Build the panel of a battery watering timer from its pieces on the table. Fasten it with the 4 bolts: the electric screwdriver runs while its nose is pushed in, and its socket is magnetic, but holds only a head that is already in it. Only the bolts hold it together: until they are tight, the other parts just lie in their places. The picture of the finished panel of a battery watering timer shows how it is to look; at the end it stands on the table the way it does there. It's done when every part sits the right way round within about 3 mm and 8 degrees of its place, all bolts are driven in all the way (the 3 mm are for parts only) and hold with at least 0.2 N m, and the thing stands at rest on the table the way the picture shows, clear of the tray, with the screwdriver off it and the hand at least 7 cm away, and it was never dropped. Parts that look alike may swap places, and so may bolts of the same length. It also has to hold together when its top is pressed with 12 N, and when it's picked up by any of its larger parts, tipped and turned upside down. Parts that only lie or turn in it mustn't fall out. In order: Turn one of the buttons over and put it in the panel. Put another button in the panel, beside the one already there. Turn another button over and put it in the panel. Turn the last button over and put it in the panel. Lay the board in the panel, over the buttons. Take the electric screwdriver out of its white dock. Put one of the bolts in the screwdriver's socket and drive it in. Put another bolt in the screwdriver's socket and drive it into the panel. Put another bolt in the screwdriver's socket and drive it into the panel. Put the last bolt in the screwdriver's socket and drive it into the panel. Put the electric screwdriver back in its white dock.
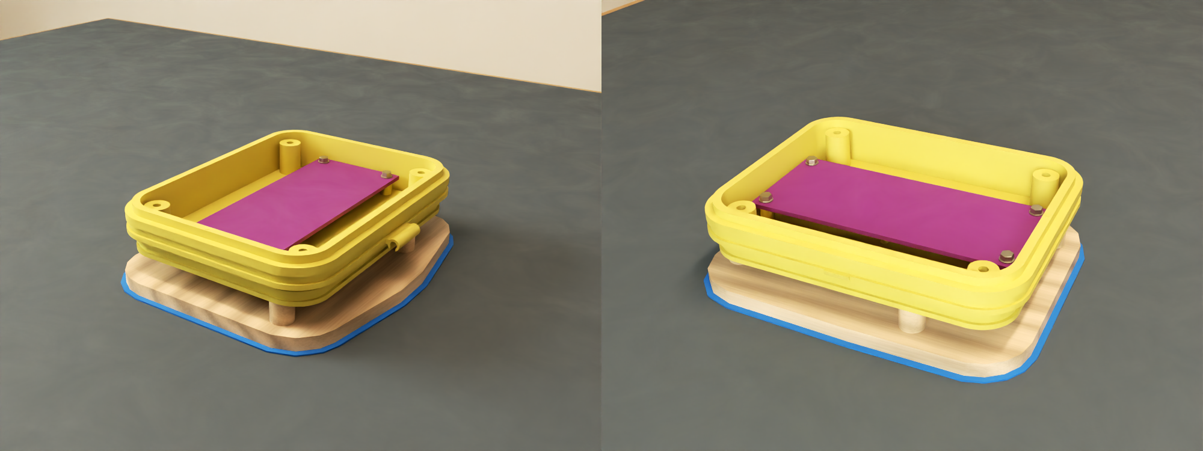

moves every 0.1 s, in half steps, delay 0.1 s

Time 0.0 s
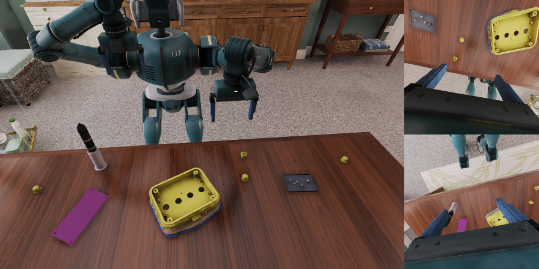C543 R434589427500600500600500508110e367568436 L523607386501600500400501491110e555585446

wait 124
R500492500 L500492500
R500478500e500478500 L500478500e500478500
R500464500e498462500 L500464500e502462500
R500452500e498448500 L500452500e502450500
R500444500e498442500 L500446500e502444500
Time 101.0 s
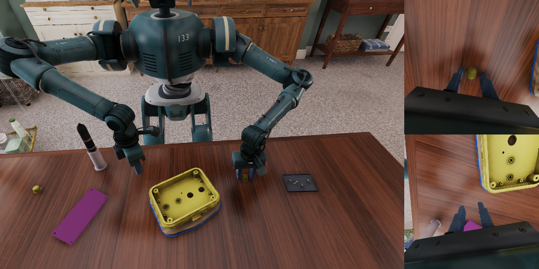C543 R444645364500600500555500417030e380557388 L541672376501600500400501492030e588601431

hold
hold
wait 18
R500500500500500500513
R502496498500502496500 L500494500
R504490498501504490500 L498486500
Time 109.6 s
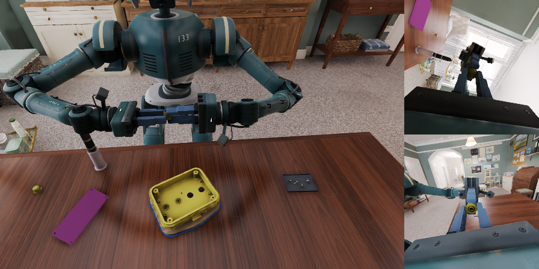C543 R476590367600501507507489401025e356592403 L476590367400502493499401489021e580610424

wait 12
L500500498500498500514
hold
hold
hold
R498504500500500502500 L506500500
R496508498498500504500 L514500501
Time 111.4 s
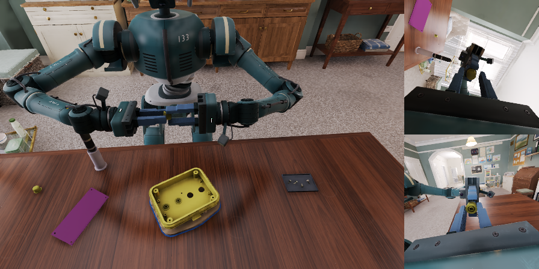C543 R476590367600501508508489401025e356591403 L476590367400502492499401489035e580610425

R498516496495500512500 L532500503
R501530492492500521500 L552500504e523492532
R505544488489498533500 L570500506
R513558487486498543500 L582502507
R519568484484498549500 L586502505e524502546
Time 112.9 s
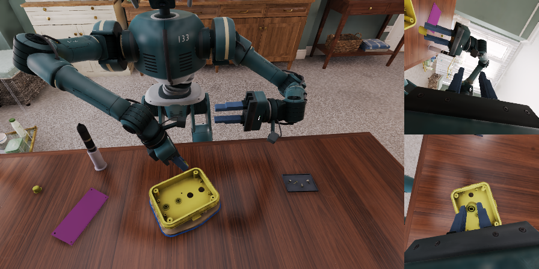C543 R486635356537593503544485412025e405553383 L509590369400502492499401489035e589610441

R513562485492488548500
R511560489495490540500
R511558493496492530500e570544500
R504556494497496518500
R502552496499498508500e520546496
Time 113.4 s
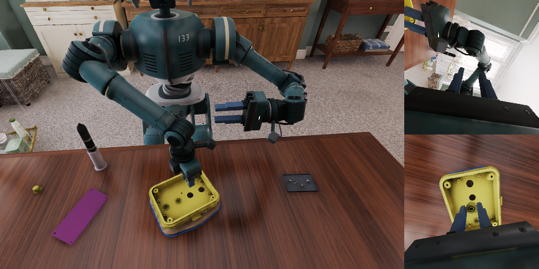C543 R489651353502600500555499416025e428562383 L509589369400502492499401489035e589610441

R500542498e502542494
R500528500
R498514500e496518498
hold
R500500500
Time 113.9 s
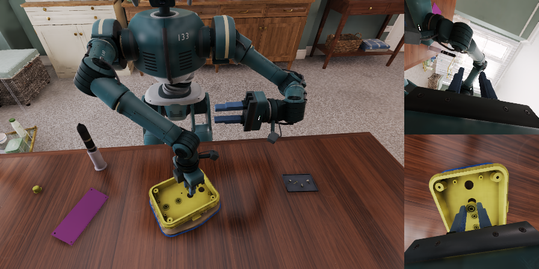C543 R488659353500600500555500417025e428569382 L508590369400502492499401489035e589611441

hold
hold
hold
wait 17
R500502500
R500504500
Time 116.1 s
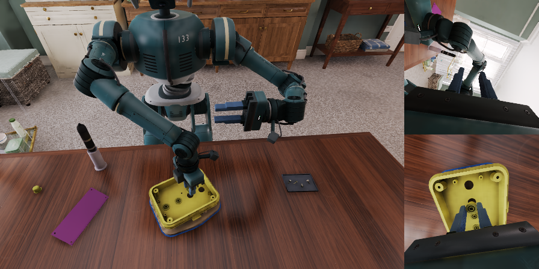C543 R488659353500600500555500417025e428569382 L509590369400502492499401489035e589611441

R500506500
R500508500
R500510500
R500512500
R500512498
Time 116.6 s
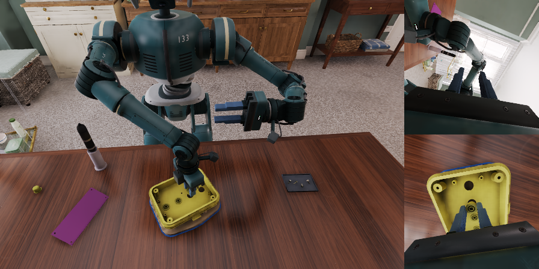C543 R488661353500600500555500417025e428571382 L509590369400502492499401489035e589611441

R500510498
R500510500
R500512500
R500512500
R500512500
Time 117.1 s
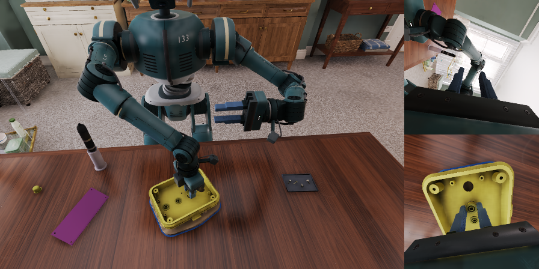C543 R488664353500600500555500417025e429573382 L509590369400502492499401489035e589611441

R500510500
R502510500e498514498
R502510500 Le498500502
R502508502498500500500
R502508502
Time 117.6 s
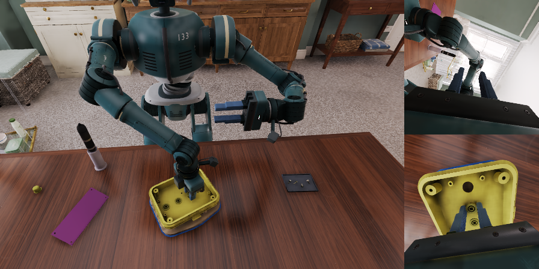C543 R488667353500600500555500417025e429576382 L508590369400502492499401489035e588611441

hold
R502502500
hold
hold
hold
hold
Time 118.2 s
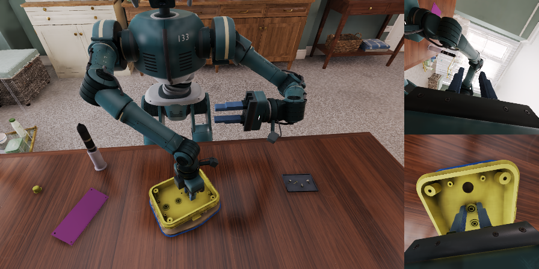C543 R488667353499600499555500417025e429576382 L508590369400502492499401489035e588611441

hold
R502502500500500500514
R502502500500500500504
hold
hold
R500500500
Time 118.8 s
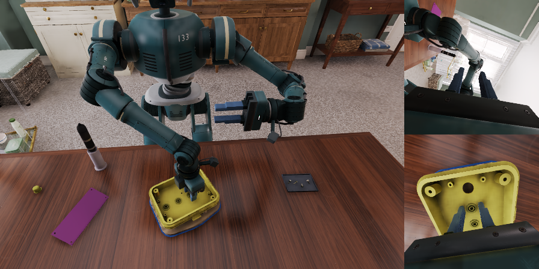C543 R489667353499600499556500417029e429576382 L509590369400502492499401489035e588611441

R500494500
R500484500
R500468500
R498458500
R498454500
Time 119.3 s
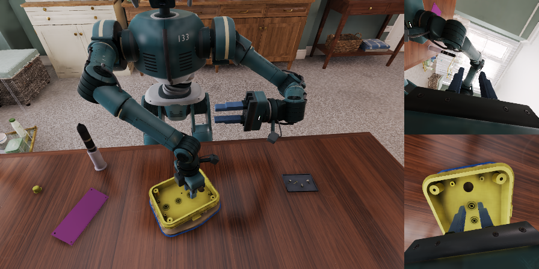C543 R489661353499600499555500417029e428572382 L509590369400502492499401489035e588611441

R500458498
R500468500
R500482500
R500492500
hold
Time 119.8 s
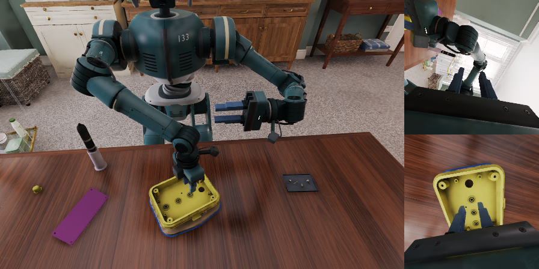C543 R489654353500600499555500417029e426567382 L509590369400502492499401489035e588611441

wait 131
R498498500
R492494501500502500500
R476490502500504500529
R456486502500504500500
R433488505500506500500
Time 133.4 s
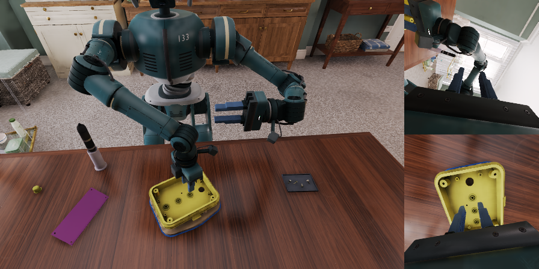C543 R485653353499600499554500416036e421565381 L509590369400502492499401489035e588611441

R413492507500510500500
R399500508502510500500
R395502509502510500500
R393502509500512500500
R393502509500512500500
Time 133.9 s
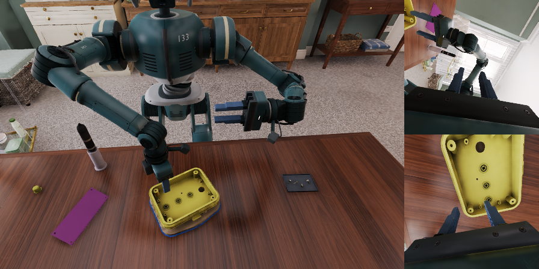C543 R461652355500600499547500412058e398558382 L509590369400502492499401489035e588611441

R393504507502510500500e400506522
R393504509502510500500
R391504511500512500500e395522537
R391502511500512502500
R391504509502512502500e401532552
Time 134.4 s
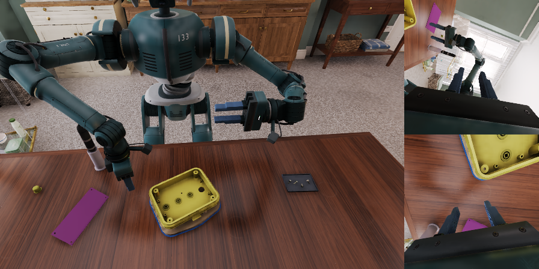C543 R432652358500600499537499407058e371561391 L509590369400502492499401489035e588610441

R391504507500510500500
R391508507500510500500e417530563
R393506507500512500500
R393504509502512502500
R393502507500512502500
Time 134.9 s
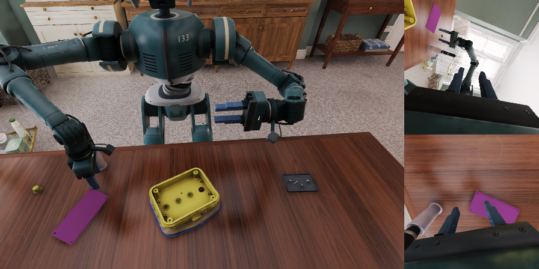C543 R403654360500600499527499404058e350568408 L509590369400502492499401489035e589611441

R391504507500510500500
R389504507500510500500e452528570
R389504507500512500500
R391504509502512502500
R395504509500512502500
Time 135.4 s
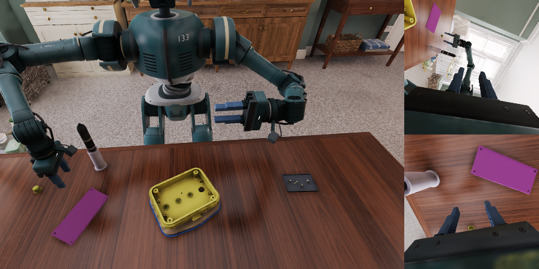C543 R374654362500600500517499402058e339573425 L509590369400502492499401489035e588611441

R397504508500512500500
R405508508500510500500
R421516506500508500500
R442528503500506502500
R464536503
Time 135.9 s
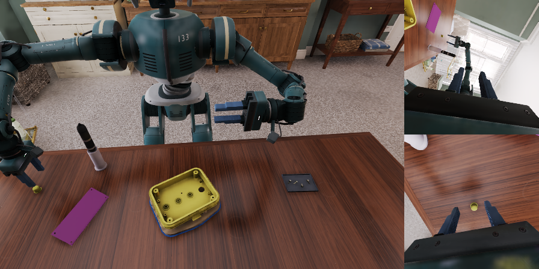C543 R350657364500600500509500400058e335576434 L509590369400502492499401489035e588611441

R482534503
R494526502
R498514500
R500506500
hold
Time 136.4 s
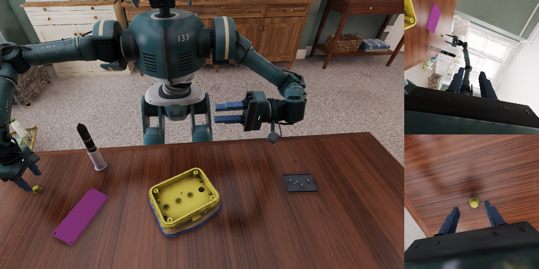C543 R346664364500600500508500400058e336577432 L509590369400502492499401489035e588611441

hold
hold
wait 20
R500502500500500500482
R498508498
R496514496
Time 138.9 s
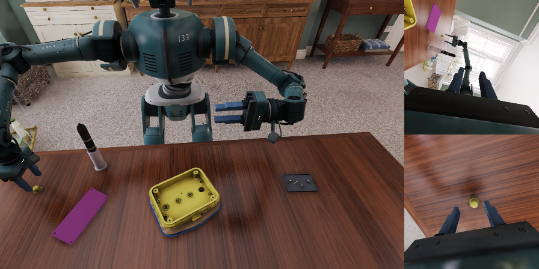C543 R346664364500600500508500400047e336577432 L509590369400502492499401489035e588611441

R495524494
R495530494
R494532496
R496526498
R498518500
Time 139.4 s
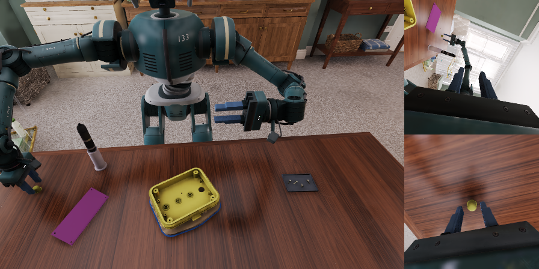C543 R345671363500600500508500400040e337578428 L509590369400502492499401489035e588611441

R500512500
hold
hold
R500500500500500500475
hold
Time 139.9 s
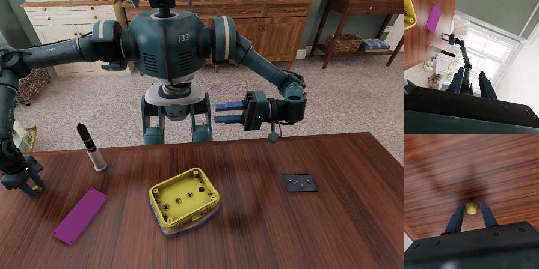C543 R345673363500600500508500400039e338579428 L509590369400502492499401489035e588611441

hold
hold
hold
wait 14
R500496500 L496500500500500500507
R500490500 L488500499494500500500
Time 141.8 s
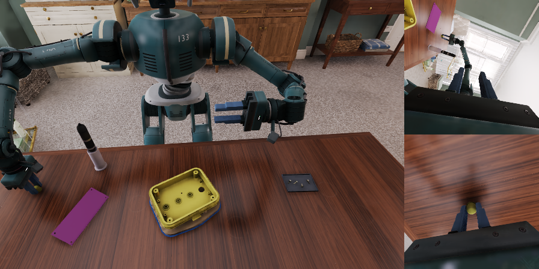C543 R345673363500600500508500400021e338579428 L509590369400502492499401489035e588611441

R504478500500500498500 L472500500486500501500
R514462501500500494500 L452500498478500498500
R530448500501500490500 L438500495470500498500
R550442500501500482500 L430500494466500497500
R570440502502500474500 L428500494466500497500
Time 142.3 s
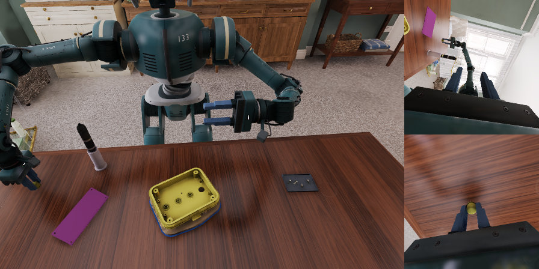C543 R349664363505600500508500400021e336577432 L497590369400501492498400507042e583616435

R588440503503500466500 L430500494468498497500e469514467
R600440502503500462500 L434500495472500498500
R606440501503500462500 L438500495478500498500
R606442501505500460500 L444502495486500499500
R606440503505500460500 L460500499492498499500
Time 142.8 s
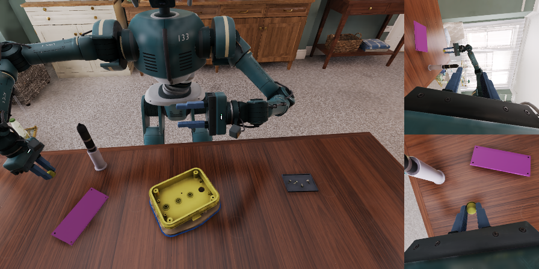C543 R374648363535594502508500400021e336576432 L480590367400501492496405532042e574619426

R606440505503500460500 L476500498
R606438503503500460500
R604438501503500460500 L498500500
R604438501503500460500e507494483
R604438505503500462500
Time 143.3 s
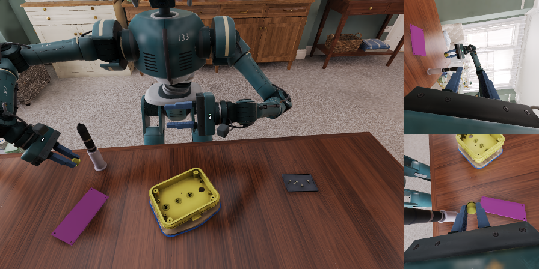C543 R402632364565575505508500400021e337575429 L475589367400501491496406534042e573619425

R602434502503500462500
R600434504503500460500
R600434502503500460500
R600434502503502462500e514500471
R600434502501502462500 Le502500496
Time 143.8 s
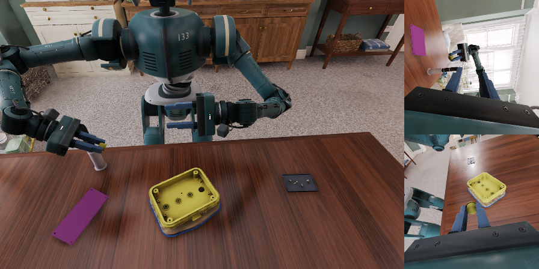C543 R429615365587548507508501400021e340576422 L475589367400501491496406534042e573619426

R598434502501500460500e521506462
R598434500503500460500 Le502504496
R596434500503500462500e530512454
R594444502503500464500
R586446501502500470500
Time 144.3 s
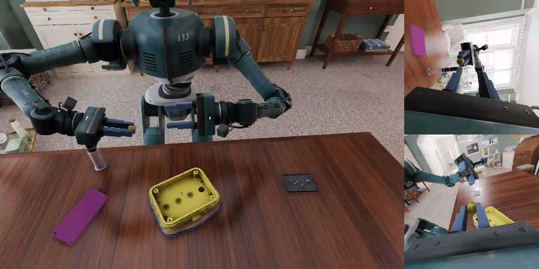C543 R456597365598515508508501400021e347579411 L475589367400501491496406534042e573618426

R576462504502502478500
R562474503501502484500
R540488503
R522496502
R510498501
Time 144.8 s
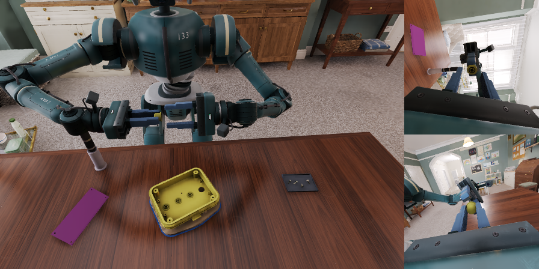C543 R472590366600500508508501400021e354584403 L475590367400501491496406534042e573618426

hold
hold
hold
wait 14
R500500500498500498500
R500500502494500498500 L500500500504500500500
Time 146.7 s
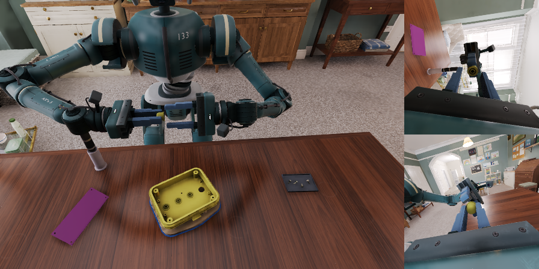C543 R473589366600500508508500400021e354584403 L475589367400501491496406534042e573618426

R500500502490500499500 L498500500512500501500
R500500500480500500500 L496498498522500502500
R500500500470500498500 L494498498530500502500
R500500500464500497500 L494498498534500503500
R500500500464500497500 L492498497536500503500
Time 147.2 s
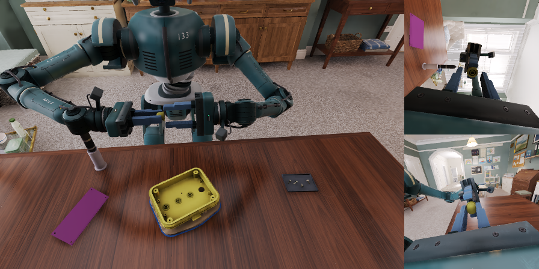C543 R473589366600500507507480402021e354586404 L474589367400501492497401514042e574617425

R500500500470500498500 L494498498530500502500
R500500500480500498500 L496498498520500502500
R500500500490500499500 L498498500510500501500
hold
L500500500
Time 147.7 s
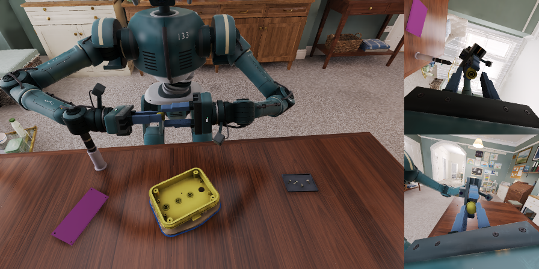C543 R473589366600500507507464407021e354588404 L473589366400501492499400497042e574615424

L500500500500500500477
hold
hold
hold
hold
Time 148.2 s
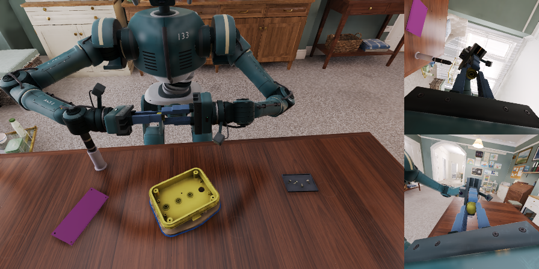C543 R473589366600500507507464407021e354588404 L473589366400501492499400497025e574615424

L500500500
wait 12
R500500500500500500515
R500500500500500500513
hold
hold
R498500500
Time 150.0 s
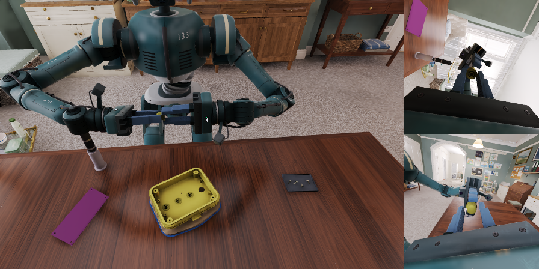C543 R473589366600500507507464407034e354588404 L473589366400501492499400497025e574616424

R490500499 L504504500498500498500
R478500498 L510510499497500494500
R458500497 L518522497491502483500
R440500495e469488534 L524534498484502473500
R422500494 L524548496479504464500
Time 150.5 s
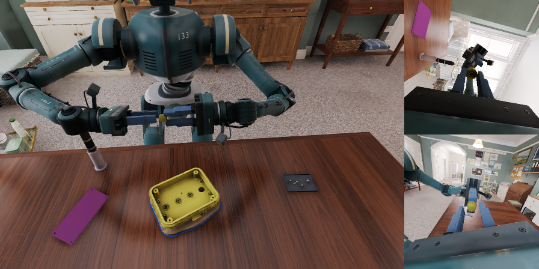C543 R466589365600500507507464407034e350587409 L476592366401509492491400502025e576613424

R414500493 L521558494476506456500
R410502493 L519564492474508452500
R412500493 L519566492474512450500
R432500494 L523566492474514450500
R456500496 L523564492476516450500
